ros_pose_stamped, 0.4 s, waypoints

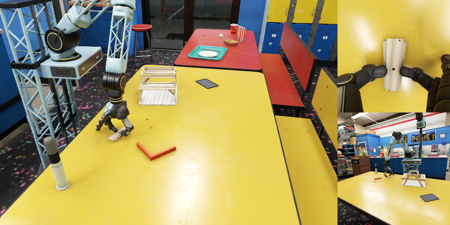R 429 -304 13, -4 2 -100, -92 38 4, 25, tips 0 -25 157, 30 110 168, 0 22 160, -30 111 168. Base. Camera 826 -1326 729, -12 86 -49, 99 14 -1
pose: {position: {x: 0.4293, y: -0.3039, z: 0.0132}, orientation: {x: 0.554, y: -0.832, z: -0.019, w: 0.010}}
gripper: {position: 0.0246}
thumb: {thumb_x: 0.0000, thumb_y: -0.0254, thumb_z: 0.1572}
index: {index_x: 0.0303, index_y: 0.1105, index_z: 0.1681}
middle: {middle_x: 0.0000, middle_y: 0.0224, middle_z: 0.1599}
ring: {ring_x: -0.0303, ring_y: 0.1108, ring_z: 0.1677}
base: {forward: 0.0000, left: 0.0000, turn_left: 0.000}

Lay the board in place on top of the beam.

pose: {position: {x: 0.4363, y: -0.2704, z: 0.0496}, orientation: {x: 0.654, y: -0.756, z: -0.017, w: 0.012}}
gripper: {position: 0.0092}
thumb: {thumb_x: 0.0000, thumb_y: -0.0243, thumb_z: 0.1567}
index: {index_x: 0.0303, index_y: 0.1108, index_z: 0.1680}
middle: {middle_x: 0.0000, middle_y: 0.0195, middle_z: 0.1590}
ring: {ring_x: -0.0303, ring_y: 0.1114, ring_z: 0.1671}
base: {forward: 0.0000, left: 0.0001, turn_left: 0.000}
